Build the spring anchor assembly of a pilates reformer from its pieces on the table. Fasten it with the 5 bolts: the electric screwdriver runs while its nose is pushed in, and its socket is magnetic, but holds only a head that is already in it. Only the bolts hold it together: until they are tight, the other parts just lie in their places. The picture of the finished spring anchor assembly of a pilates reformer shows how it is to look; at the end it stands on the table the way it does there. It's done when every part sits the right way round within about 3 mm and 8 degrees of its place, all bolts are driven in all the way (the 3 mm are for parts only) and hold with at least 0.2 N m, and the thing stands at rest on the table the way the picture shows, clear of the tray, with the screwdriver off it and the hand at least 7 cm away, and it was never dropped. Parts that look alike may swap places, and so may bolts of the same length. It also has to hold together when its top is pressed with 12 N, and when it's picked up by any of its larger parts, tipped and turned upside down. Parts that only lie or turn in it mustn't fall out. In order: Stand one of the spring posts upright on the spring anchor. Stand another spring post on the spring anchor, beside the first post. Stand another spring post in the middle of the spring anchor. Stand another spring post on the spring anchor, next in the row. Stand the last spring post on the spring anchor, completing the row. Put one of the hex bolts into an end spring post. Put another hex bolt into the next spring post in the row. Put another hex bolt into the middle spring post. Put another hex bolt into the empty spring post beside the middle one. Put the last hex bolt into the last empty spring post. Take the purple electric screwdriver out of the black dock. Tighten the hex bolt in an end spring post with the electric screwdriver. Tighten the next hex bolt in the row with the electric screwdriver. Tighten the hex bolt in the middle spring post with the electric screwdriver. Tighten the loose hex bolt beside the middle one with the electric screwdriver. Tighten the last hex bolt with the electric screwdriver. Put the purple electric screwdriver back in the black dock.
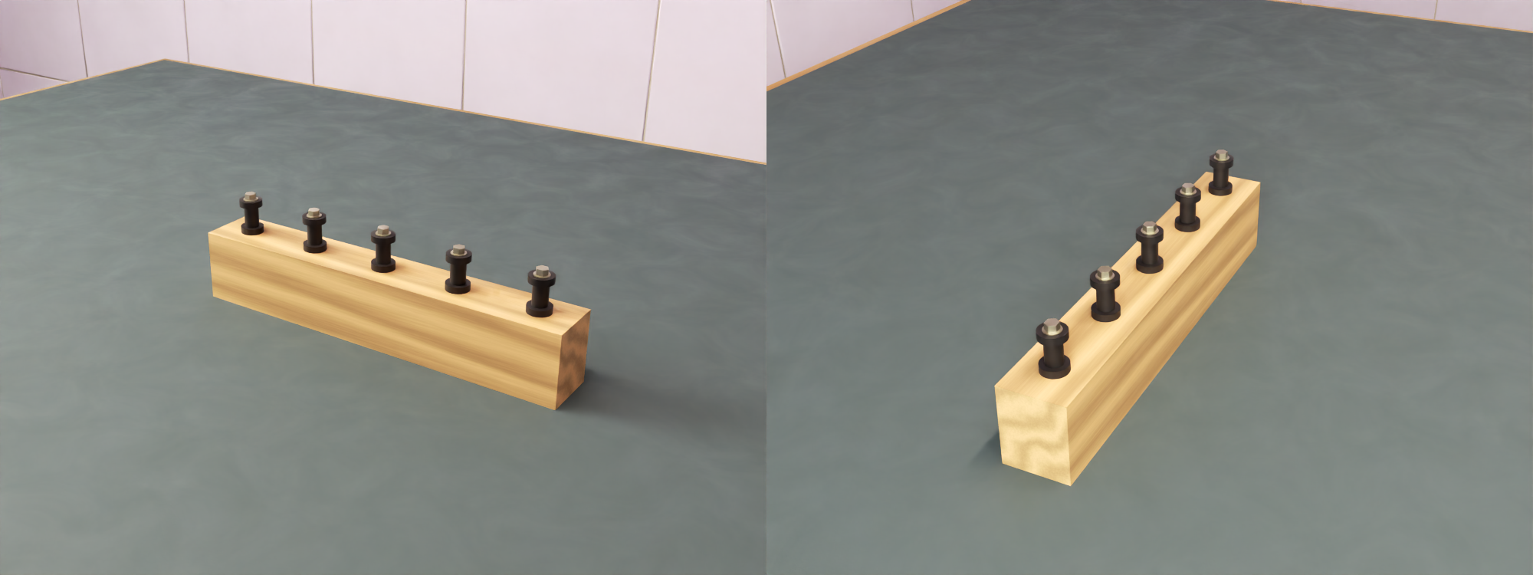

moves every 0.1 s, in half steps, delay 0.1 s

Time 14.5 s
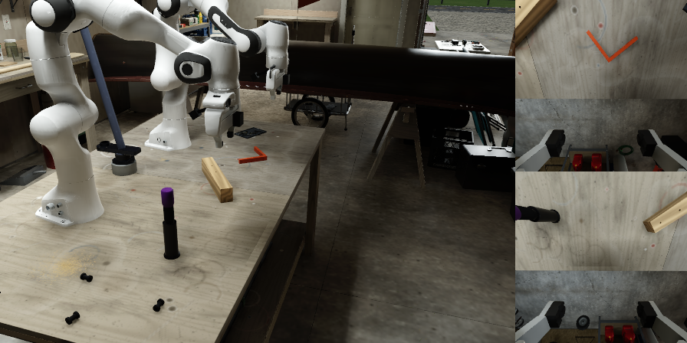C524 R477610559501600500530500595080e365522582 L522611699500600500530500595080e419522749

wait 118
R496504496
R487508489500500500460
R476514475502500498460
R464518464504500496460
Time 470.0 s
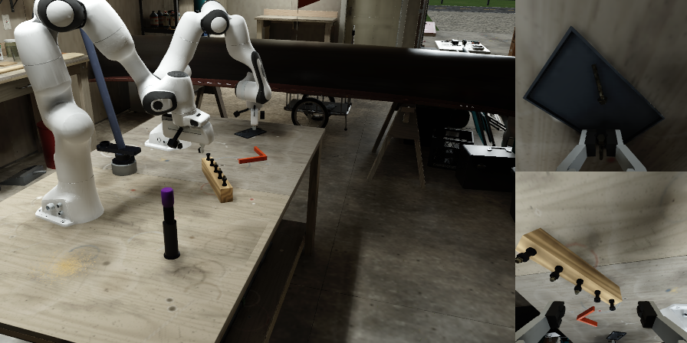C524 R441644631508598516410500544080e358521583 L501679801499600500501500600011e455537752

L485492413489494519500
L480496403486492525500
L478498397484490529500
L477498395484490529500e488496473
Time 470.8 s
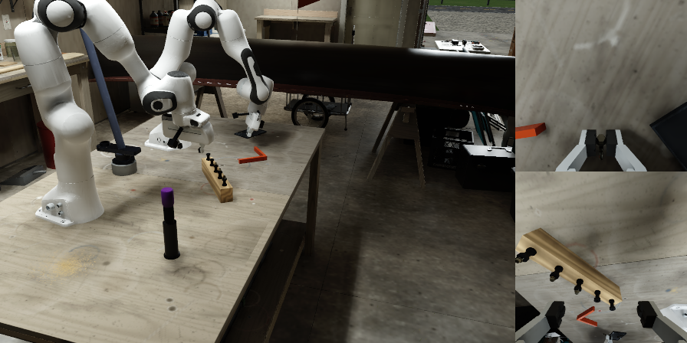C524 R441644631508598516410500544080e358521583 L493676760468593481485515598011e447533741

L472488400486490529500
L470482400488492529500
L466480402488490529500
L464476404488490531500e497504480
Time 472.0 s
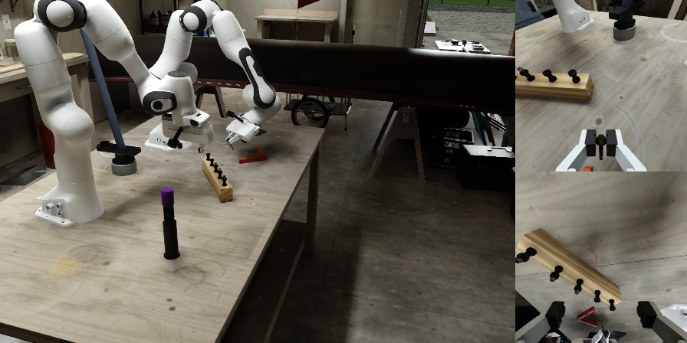C524 R441644631508598516410500544080e358521583 L471661698425548455455513588011e445535730

L466474402490494533500e512522463
L468472402492494533500
L468470408492494533500
L473472418492494529500
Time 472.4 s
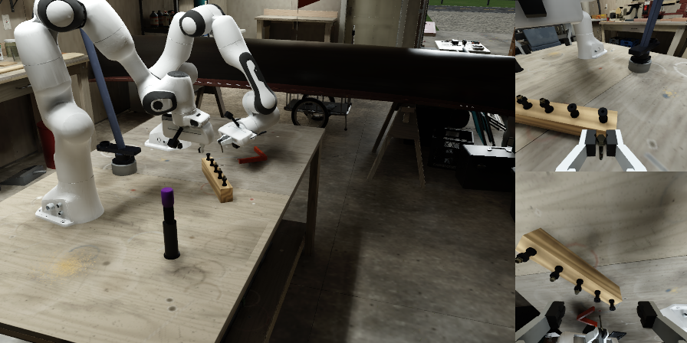C524 R441644631508598516410500544080e358521583 L463655677418527450449505586011e447539723

L476480429493496520500
L482488441495496512500
L489496453496498506500
L496506468
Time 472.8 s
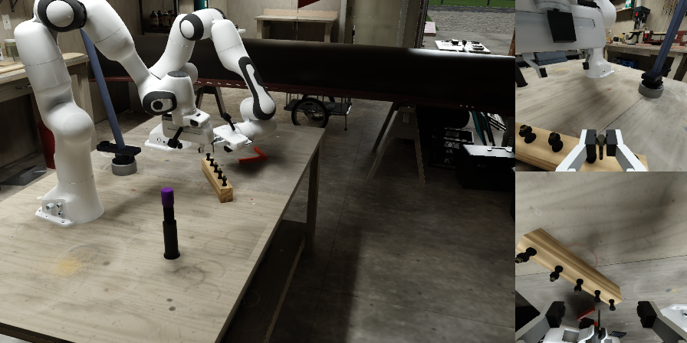C524 R441644631508598516410500544080e358521583 L457650662416511447447500585011e448542719

L499514486498498500500
L502516498
L502510500
hold
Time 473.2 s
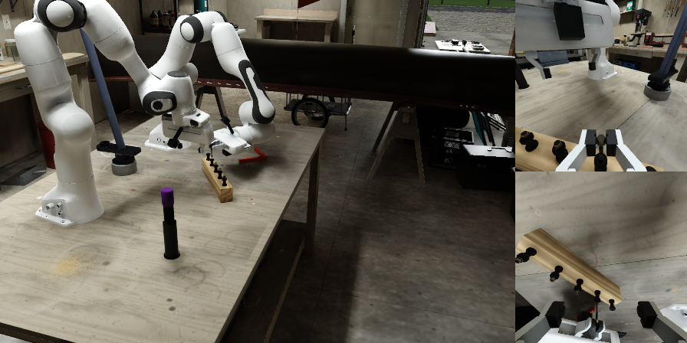C524 R441644631508598516410500544080e358521583 L457652658416510447447500585011e449544717

L502500500
hold
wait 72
L500502500
L498504500
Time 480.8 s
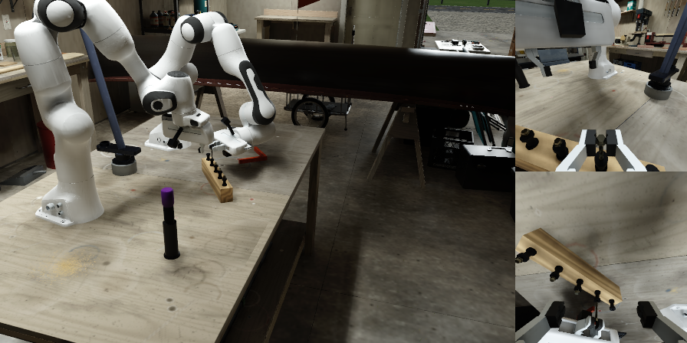C524 R441644631508598516410500544080e358521583 L457653658416510447446500584011e449545717

L498504500
hold
hold
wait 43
L500500498502500498500
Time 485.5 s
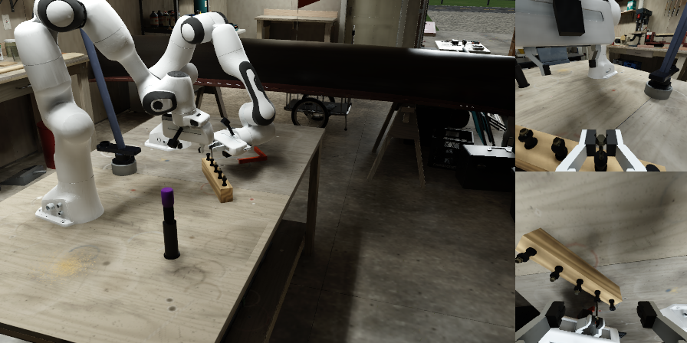C524 R441644631508598516410500544080e358521583 L457653658416510447446500584011e449545716

L500500498504500498500
L500500500502500498500
hold
hold
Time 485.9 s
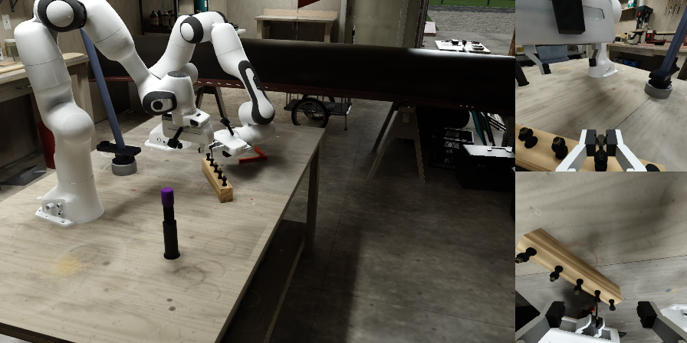C524 R441644631508598516410500544080e358521583 L457654658416512447446500584011e449544717

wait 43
L500502500
hold
L500502500
hold
hold
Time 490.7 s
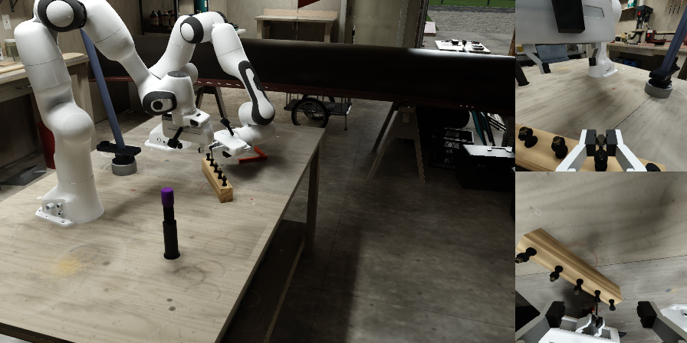C524 R441644631508598516410500544080e358521583 L457654658416512447446500584011e449545716

L500502500
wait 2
L502504500
hold
L500506500
hold
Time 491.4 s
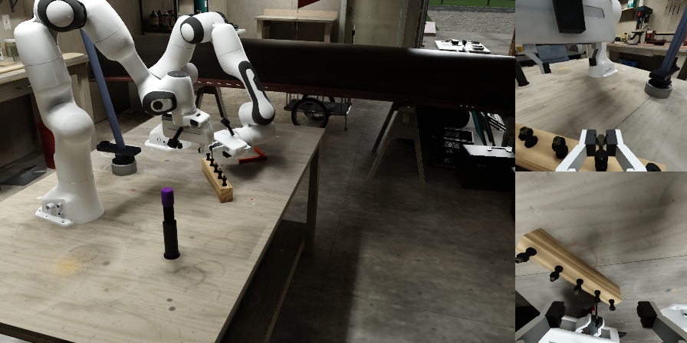C524 R441644631508598516410500544080e358521583 L457654658416512447446500584011e449545716

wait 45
L500504500
L500500500
L500498500
hold
hold
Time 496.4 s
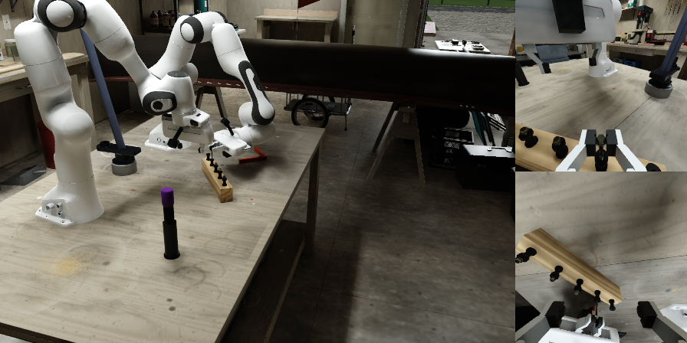C524 R441644631508598516410500544080e358521583 L457654658416512447446500584011e449545716

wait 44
L500502500
hold
hold
hold
hold
L500502500
hold
L500502500
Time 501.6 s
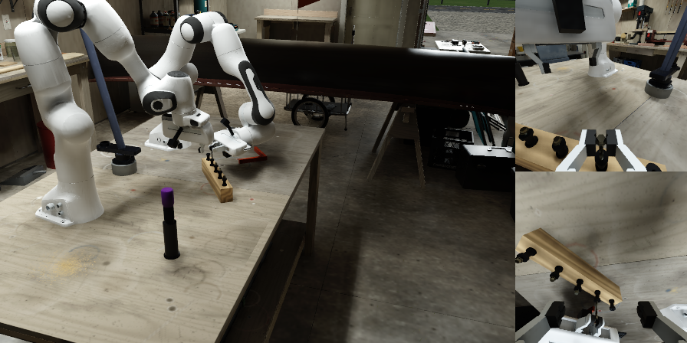C524 R441644631508598516410500544080e358521583 L457654658416512447446500584011e449545716

hold
L500504500
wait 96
L500498500
L500494500
hold
L498498500
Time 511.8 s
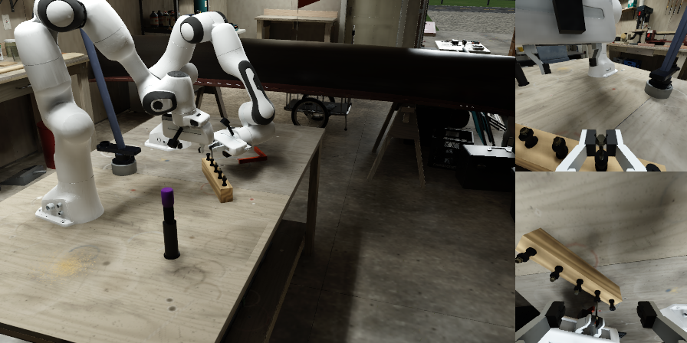C524 R441644631508598516410500544080e358521583 L457653658416512447446500584011e449544717

hold
hold
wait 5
L500500500498500500500
hold
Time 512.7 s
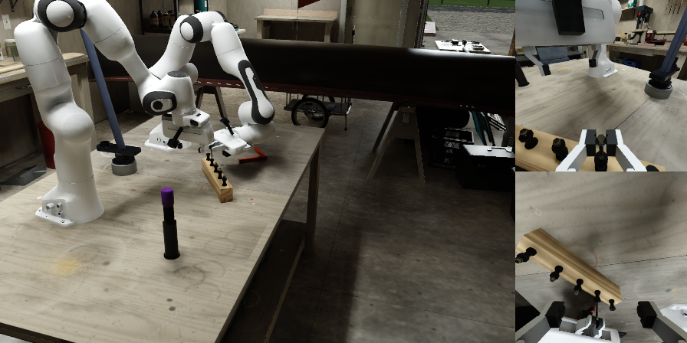C524 R441644631508598516410500544080e358521583 L457653658416512447446500584011e449544717

hold
L500498500
hold
hold
hold
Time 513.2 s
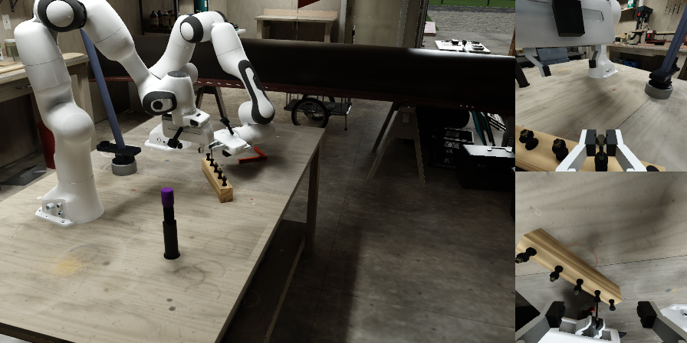C524 R441644631508598516410500544080e358521583 L457653658416511447446501584011e449544717

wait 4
L500502500
L500504500
hold
hold
L500500500
hold
L500502500
hold
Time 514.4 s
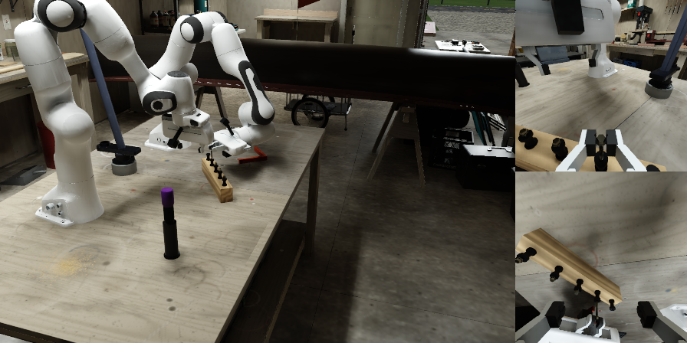C524 R441644631508598516410500544080e358521583 L457654658416511447446501584011e449545717

L500502500
L500502500
hold
L500502500
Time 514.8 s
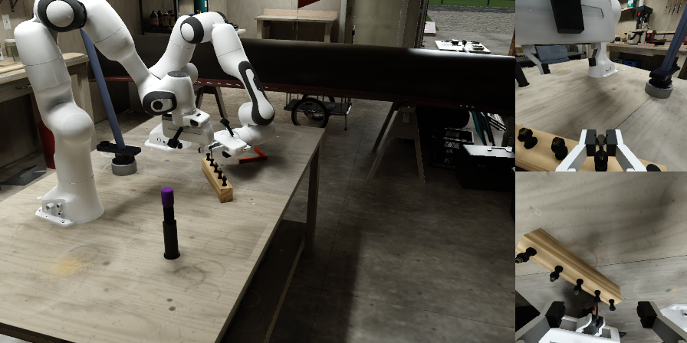C524 R441644631508598516410500544080e358521583 L456654658416511447446501584011e449545716

hold
L500502498
hold
hold
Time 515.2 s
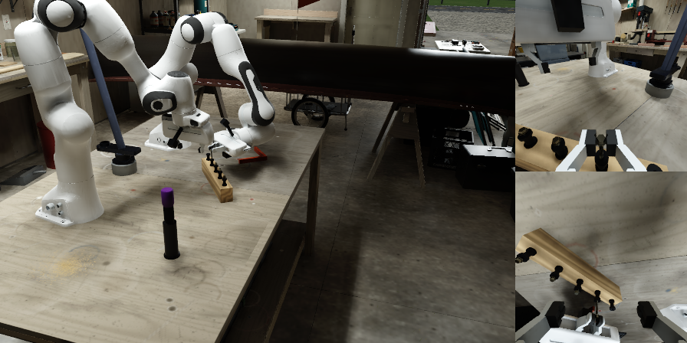C524 R441644631508598516410500544080e358521583 L457654657416511447446501584011e449545716

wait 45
L500504500
L500508500
L500512500
L500512502
